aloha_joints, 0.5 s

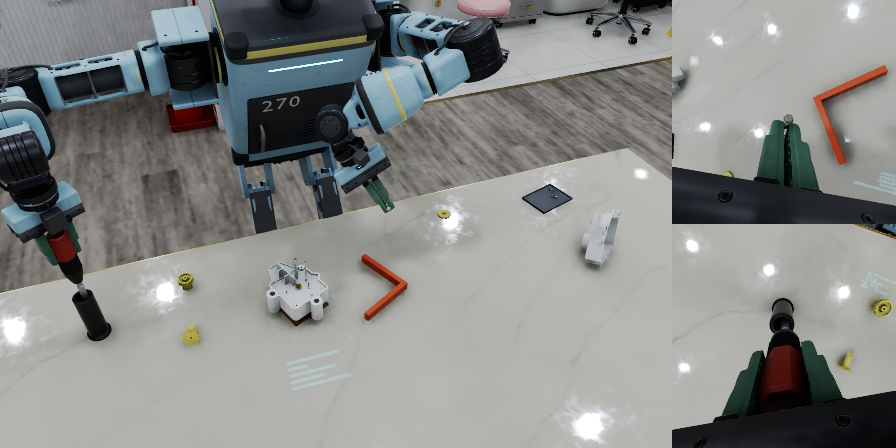R joints 105 87 -73 100 91 -98 -16, 407 -547 232, -1 -1 -100, -49 87 0, 34. L joints 131 9 -113 117 -106 99 93, 444 83 196, 49 42 -77, -10 -84 -53, 3. Torso joints 425. Camera 1219 -309 910, -70 25 -67, 34 94 0
[2.291, 0.150, -1.967, 2.047, -1.846, 1.731, 1.625, 0.03, 1.838, 1.522, -1.276, 1.746, 1.580, -1.710, -0.287, 0.31, 0.425]

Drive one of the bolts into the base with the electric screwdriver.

[2.290, 0.152, -1.967, 2.048, -1.847, 1.730, 1.625, 0.00, 1.942, 1.416, -1.142, 1.691, 1.637, -1.964, -0.204, 0.19, 0.425]
